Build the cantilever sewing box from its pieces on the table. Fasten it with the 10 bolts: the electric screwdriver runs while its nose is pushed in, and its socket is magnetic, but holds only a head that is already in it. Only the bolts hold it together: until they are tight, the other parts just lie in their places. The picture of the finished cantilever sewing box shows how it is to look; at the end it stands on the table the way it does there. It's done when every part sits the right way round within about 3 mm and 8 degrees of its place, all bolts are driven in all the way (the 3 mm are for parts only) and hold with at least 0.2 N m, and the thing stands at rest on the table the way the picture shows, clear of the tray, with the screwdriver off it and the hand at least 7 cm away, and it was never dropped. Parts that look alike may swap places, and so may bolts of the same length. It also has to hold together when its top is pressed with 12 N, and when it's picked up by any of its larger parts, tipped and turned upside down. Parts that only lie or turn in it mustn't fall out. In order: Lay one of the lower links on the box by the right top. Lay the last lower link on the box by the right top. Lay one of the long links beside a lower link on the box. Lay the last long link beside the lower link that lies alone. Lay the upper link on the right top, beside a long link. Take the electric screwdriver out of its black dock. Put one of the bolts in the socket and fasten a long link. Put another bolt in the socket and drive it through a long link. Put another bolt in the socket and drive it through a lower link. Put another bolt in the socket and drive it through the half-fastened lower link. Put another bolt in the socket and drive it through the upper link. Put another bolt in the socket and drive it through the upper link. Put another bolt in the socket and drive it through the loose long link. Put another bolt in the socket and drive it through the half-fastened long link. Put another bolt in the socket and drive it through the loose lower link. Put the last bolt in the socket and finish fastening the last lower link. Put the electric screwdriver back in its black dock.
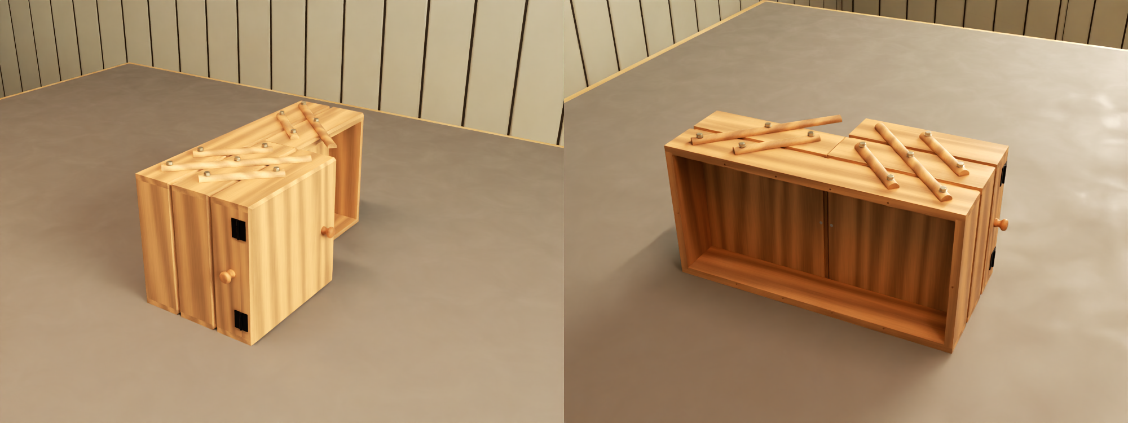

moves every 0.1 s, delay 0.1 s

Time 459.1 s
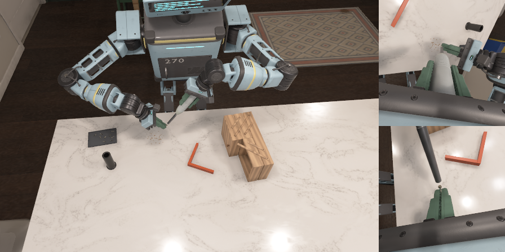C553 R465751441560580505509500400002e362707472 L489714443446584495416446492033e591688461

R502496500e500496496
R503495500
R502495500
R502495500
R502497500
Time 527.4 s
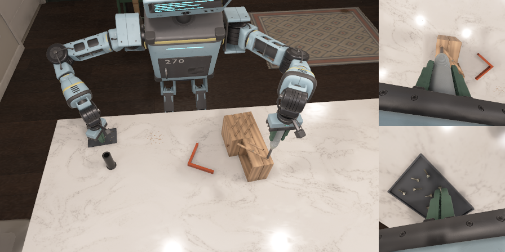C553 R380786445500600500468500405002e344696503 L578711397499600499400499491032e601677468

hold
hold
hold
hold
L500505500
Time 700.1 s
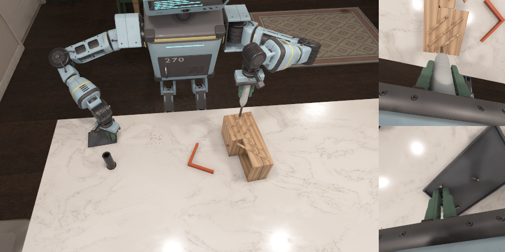C553 R393786448500600499406500535006e346700501 L555711454500600499400500491032e620679488

hold
hold
hold
L500504500
hold
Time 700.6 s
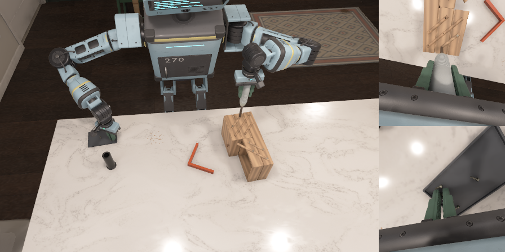C553 R393786448500600499406500535006e346700501 L555711454500600499400500491032e620680488

hold
hold
L500504500
hold
hold
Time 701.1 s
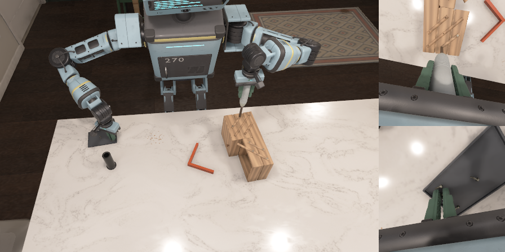C553 R393786448500600499406500535006e346700501 L555712454500600499400500491032e620680488

L500504500
hold
hold
L500504500
hold
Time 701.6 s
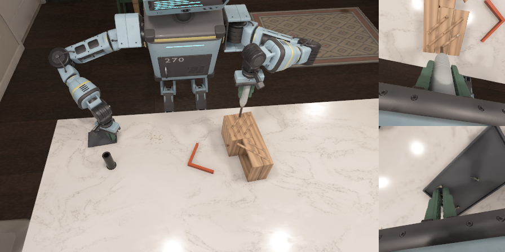C553 R393786448500600499406500535006e346700501 L555712454500600499400500491032e620680488

hold
L500504500
hold
L500504500
hold
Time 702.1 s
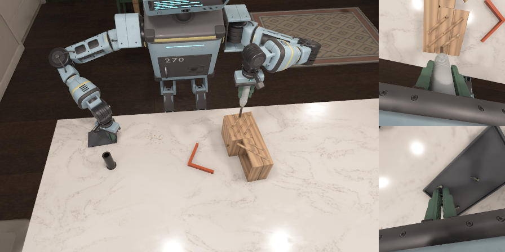C553 R393786448500600499406500535006e346700501 L555712454500600499400500491032e620680488

L500504500
hold
L500504500
hold
L500504500
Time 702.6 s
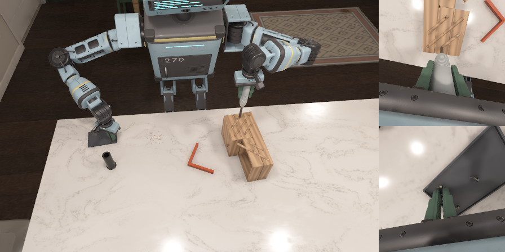C553 R393786448500600499406500535006e346700501 L555712454500600499400500491032e620680488

hold
L500504500
hold
L500504500
hold
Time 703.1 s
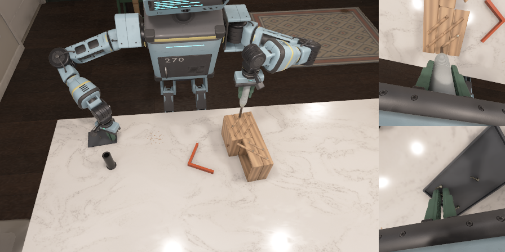C553 R393786448500600499406500535006e346700501 L555713454500600499401500490032e620680488

hold
L500505500
hold
L500504500
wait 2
Le487550485
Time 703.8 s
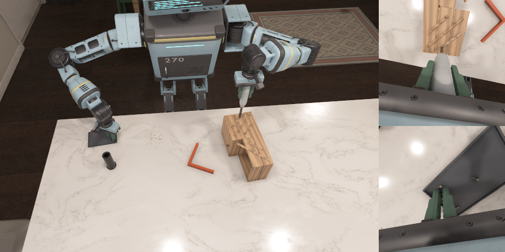C553 R393786449500600499406500535006e346700501 L555713454500600499400500491032e620680488

hold
hold
hold
hold
hold
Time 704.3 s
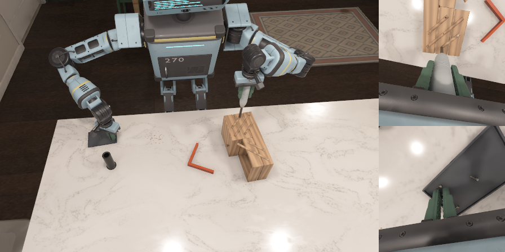C553 R393786449500600499406500535006e346700501 L555713454500600499400499491032e617692484

hold
hold
hold
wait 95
R500500499 L500495500501498500500e501493499
R500497499 L500482500501495500500e501481498
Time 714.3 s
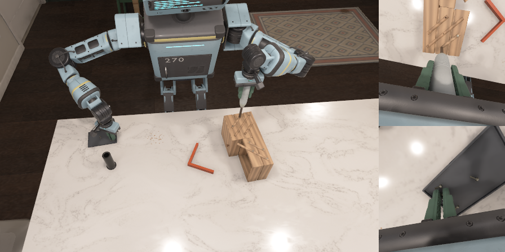C553 R393786449500600499406500535006e346700501 L555713454500600499400499491032e617692484

R499495499 L496477500500497501500e500476498
R497493500499500500500 L490477499499503503500e498477497
R495496502 L480486498499504505500e495481494
R493500503 L470493495499502508500e493482492
R493504503 L461498492499501510500e490484489
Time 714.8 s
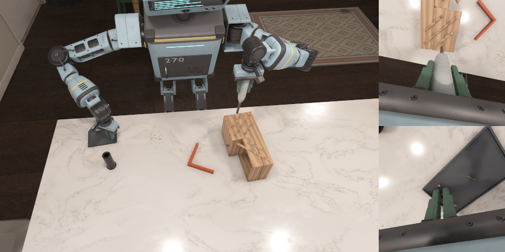C553 R392784449499600499406500535006e345698502 L550703453495600499401495490032e616682483

R497506502 L454502491499500512500
R499505500 L449505490499500513500e482504480
L448508490499500514500
R500501500500500500503 L448507492499500514500
R501501501500500500505 L448506493498500514500
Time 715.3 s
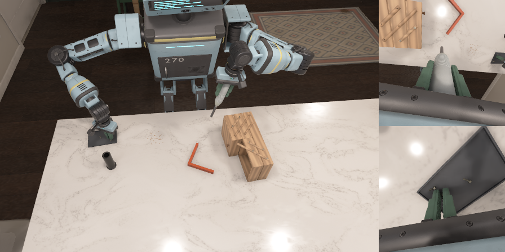C553 R390786449500600499406500535006e345698503 L526705448474597498404474491032e608680473

L449505493498500513500e478511482
R500500500 L450506493499500513500
L455507493499500512500
R500498500 L462508494499500510500
R500494501 L471509495499500507500
